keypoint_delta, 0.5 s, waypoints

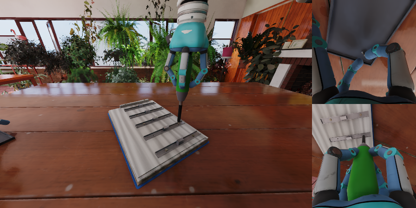R 75 67 277, -1 100 1, 93 1 -36, 26, tips 0 -20 122, 20 0 122, 0 19 122, -20 0 122. L -549 207 210, 0 100 0, 75 0 -66, 10, tips 0 12 111, 93 0 111, 0 -11 111, -96 0 109. Base. Head -24 25. Camera 221, 0 42 91, 100 0 0

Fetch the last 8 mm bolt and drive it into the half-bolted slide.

R500501500513501495485501506t501530479i460499466m504461468r538499469 L501512500504500497498500503t500500500i503500497m500499501r500500500 B500500500 E499500
